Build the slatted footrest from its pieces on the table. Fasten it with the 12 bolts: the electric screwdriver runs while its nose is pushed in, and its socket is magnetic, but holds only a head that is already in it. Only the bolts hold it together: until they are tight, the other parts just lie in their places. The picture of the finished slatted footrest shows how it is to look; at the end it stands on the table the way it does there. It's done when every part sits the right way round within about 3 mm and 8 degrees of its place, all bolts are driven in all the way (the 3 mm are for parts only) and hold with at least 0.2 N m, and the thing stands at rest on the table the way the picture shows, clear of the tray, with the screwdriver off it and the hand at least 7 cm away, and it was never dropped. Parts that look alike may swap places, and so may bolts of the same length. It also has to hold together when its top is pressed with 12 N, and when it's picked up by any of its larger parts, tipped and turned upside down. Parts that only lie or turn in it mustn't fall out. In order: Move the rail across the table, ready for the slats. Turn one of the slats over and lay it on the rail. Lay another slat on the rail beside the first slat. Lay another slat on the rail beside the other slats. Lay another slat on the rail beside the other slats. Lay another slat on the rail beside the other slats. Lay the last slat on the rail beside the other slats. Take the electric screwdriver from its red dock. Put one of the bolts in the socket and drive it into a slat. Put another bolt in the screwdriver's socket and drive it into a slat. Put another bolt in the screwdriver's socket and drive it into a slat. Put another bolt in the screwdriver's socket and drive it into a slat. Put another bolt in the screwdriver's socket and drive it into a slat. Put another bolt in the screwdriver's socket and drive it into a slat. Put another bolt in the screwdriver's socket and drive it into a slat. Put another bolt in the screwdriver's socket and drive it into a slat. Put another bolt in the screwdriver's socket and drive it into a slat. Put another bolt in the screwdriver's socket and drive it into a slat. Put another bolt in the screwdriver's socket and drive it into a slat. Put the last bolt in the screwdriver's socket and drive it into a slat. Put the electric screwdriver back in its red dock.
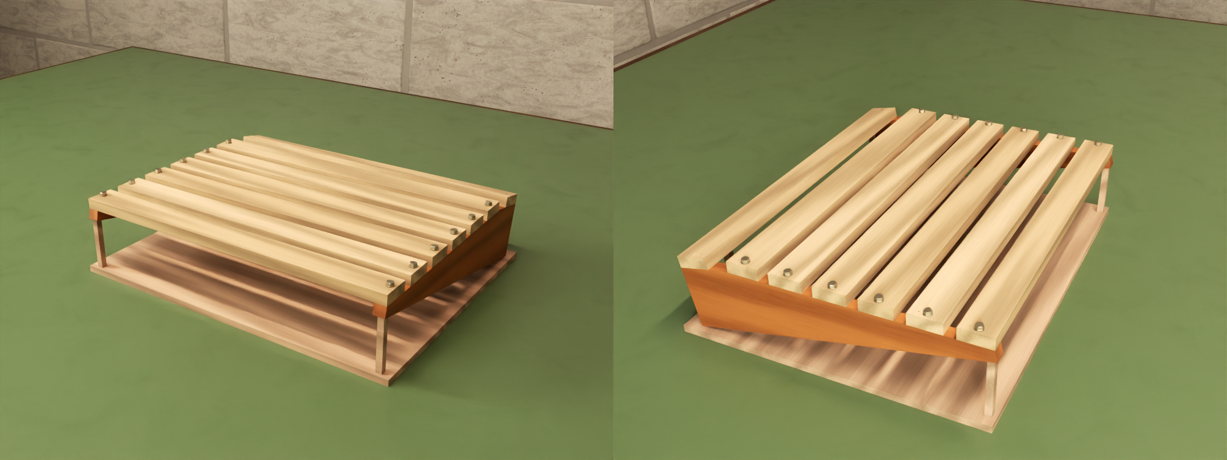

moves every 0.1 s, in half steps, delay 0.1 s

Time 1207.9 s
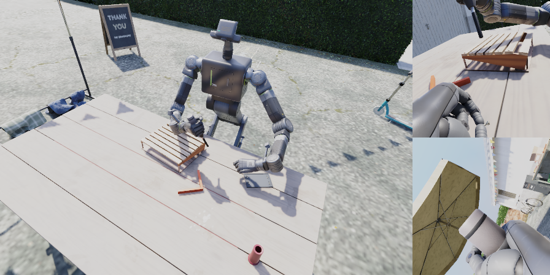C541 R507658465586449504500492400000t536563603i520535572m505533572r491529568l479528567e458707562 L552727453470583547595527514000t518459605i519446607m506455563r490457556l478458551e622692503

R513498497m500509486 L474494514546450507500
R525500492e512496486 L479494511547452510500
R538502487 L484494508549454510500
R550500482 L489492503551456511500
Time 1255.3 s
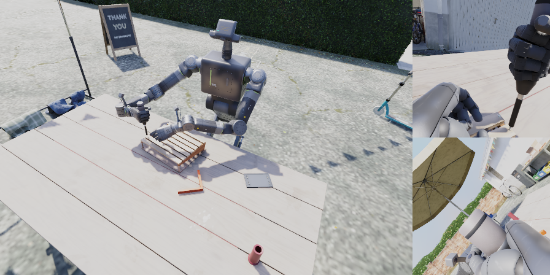C541 R432675506598489515514489402000t536563603i520535572m505533571r491529568l479528566e420690588 L433707492442570542571519567004t518467606i518439608m506456574r490460566l479461560e555697505

R504506501l500511480
R504506501
R504506501
R506508501
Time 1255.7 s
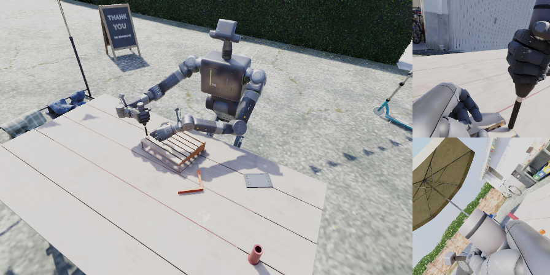C541 R432676506598490515514489402000t536563603i520535572m505533571r491529568l479528566e421690588 L433707492442570542571519567004t518467606i518439608m506456574r490460566l479461560e555697505

hold
R504504501
R504502501500500500500r498514485
hold
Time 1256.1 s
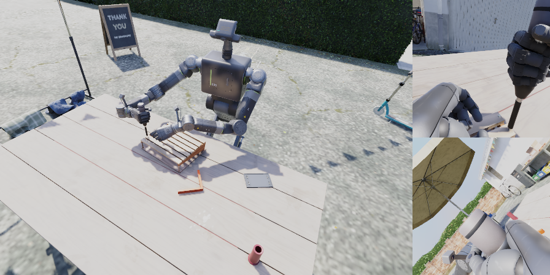C541 R432677506598491515514489402000t536563603i520535572m506533571r491529568l479528566e421690588 L433707492442570542571519567004t518467606i518439608m506456574r490460566l479461560e555697505

hold
R502504500
hold
hold
